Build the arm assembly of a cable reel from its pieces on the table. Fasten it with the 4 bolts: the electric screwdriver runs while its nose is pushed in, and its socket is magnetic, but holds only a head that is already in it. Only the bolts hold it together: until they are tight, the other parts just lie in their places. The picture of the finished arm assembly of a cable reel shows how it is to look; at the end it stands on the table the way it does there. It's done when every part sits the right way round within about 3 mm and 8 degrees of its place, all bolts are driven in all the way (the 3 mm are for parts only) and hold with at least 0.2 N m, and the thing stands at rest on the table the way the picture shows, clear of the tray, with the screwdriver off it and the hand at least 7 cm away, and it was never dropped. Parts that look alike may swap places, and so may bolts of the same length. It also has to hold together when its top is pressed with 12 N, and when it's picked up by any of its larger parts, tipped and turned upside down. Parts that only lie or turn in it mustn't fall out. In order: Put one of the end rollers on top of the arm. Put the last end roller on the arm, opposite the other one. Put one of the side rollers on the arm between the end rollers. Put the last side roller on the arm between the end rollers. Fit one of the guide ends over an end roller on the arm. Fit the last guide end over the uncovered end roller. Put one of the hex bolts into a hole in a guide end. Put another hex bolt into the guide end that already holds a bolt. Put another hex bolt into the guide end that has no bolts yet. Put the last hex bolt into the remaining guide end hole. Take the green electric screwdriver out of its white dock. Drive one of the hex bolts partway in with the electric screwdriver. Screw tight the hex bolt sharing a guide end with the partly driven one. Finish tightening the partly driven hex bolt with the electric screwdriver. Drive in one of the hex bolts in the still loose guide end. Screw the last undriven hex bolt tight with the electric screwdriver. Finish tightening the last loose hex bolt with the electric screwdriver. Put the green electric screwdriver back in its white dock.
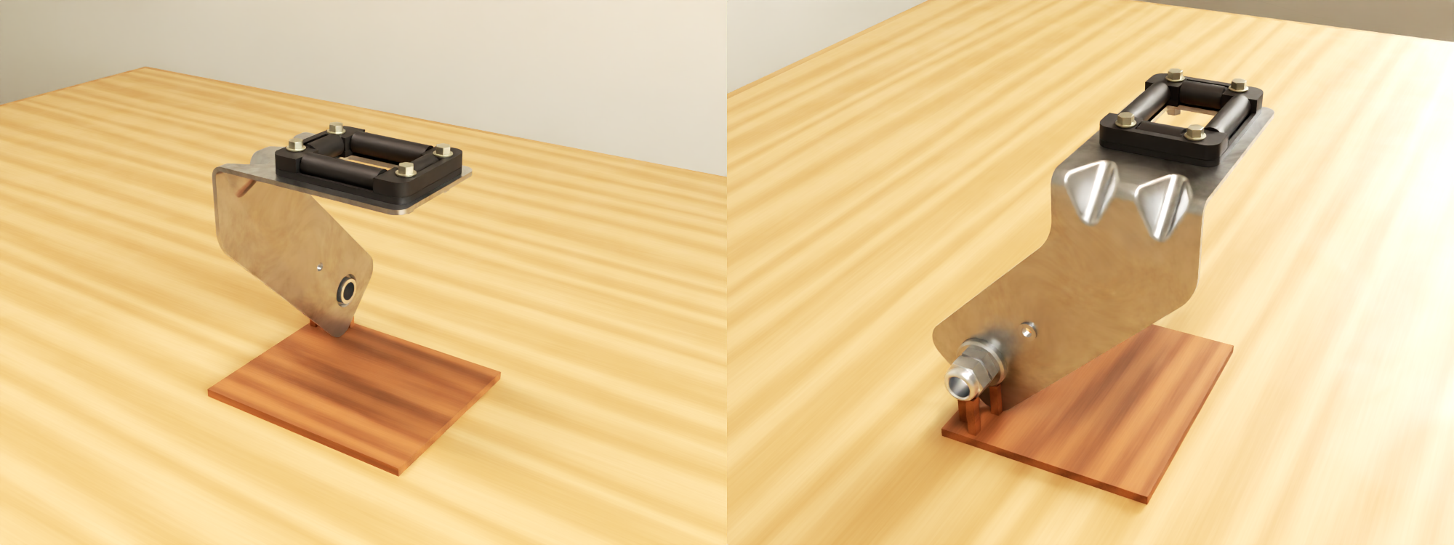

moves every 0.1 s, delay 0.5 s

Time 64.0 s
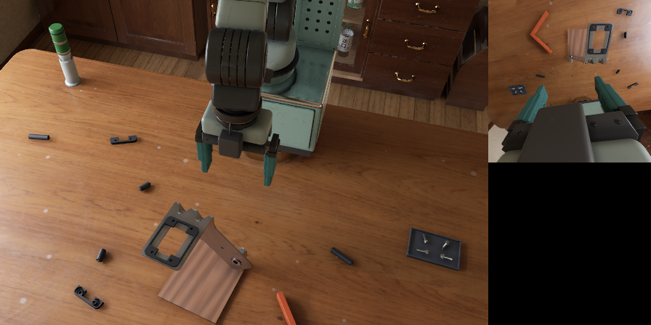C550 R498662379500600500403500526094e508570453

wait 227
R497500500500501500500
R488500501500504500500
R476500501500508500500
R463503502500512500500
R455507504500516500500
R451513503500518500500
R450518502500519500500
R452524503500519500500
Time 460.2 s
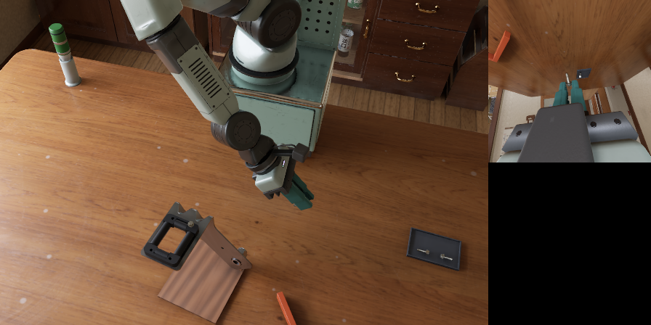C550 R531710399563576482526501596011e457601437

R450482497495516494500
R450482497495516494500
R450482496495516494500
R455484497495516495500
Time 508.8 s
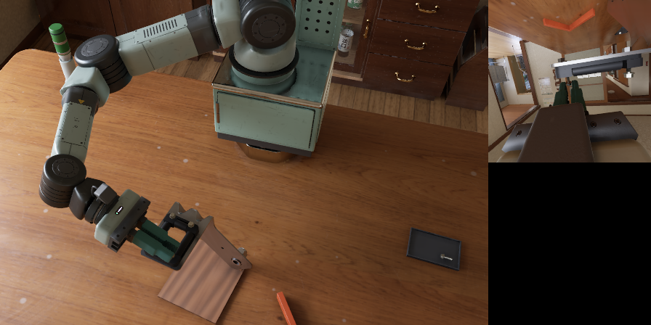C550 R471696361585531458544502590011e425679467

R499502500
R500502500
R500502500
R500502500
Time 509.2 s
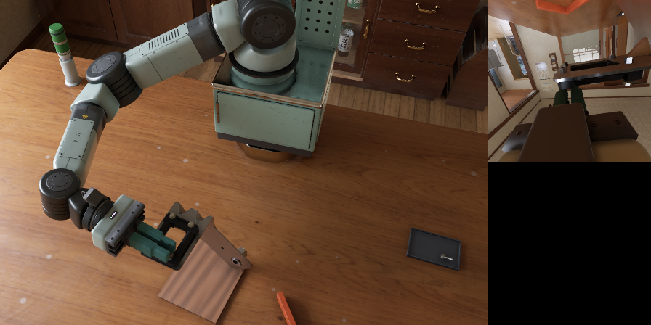C550 R469696362590509457543502590011e430693468

R500502499
hold
R501501500
hold
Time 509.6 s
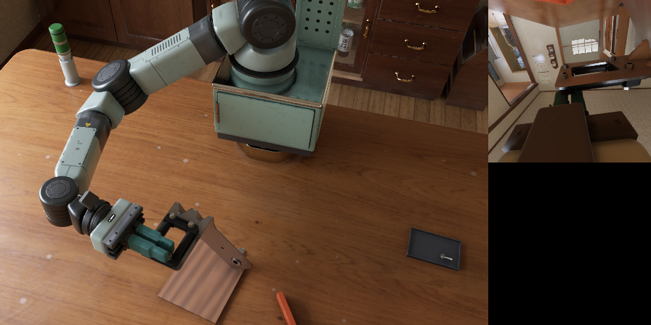C550 R469697362590504457543503590011e430695468

R500501500
hold
hold
hold
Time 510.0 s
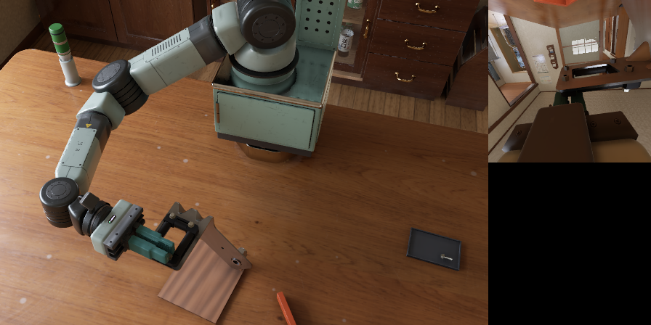C550 R469697362590504457543502590011e431695468

hold
hold
hold
hold
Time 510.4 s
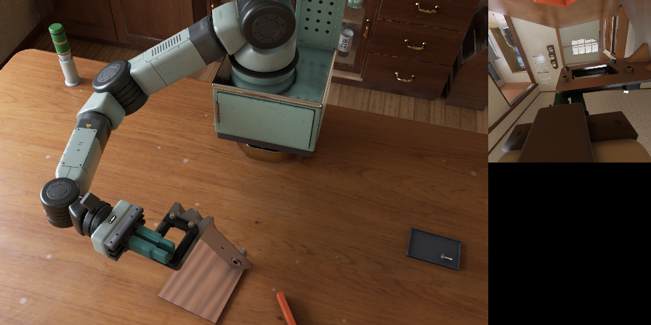C550 R469698362590504457543502590011e431695468

hold
hold
hold
hold
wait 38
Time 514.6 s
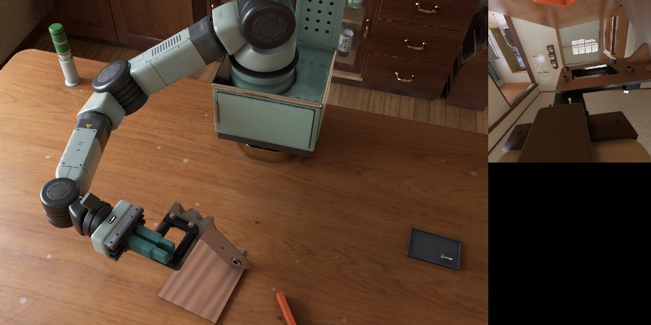C550 R469698362590504457543502590011e431695468

hold
hold
hold
hold
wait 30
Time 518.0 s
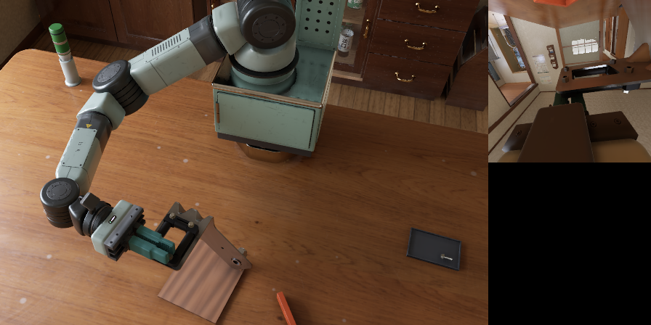C550 R469698362590504457543502590011e431695468

hold
hold
hold
hold
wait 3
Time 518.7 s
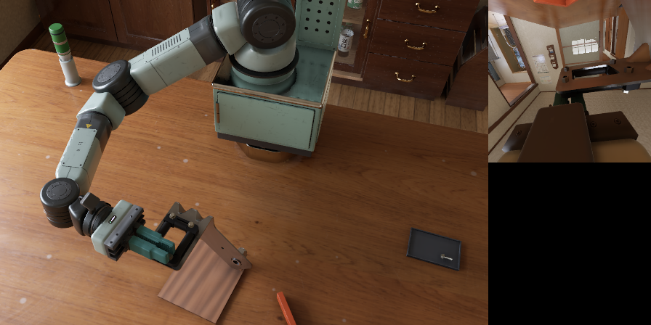C550 R469698362590504457543502590011e431695468

hold
hold
hold
hold
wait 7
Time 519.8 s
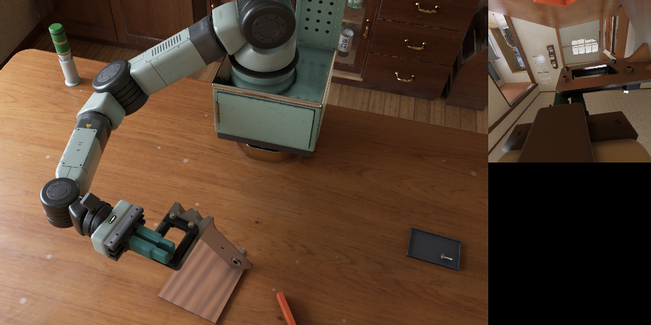C550 R469698362590504457543502590011e431695468

hold
hold
hold
hold
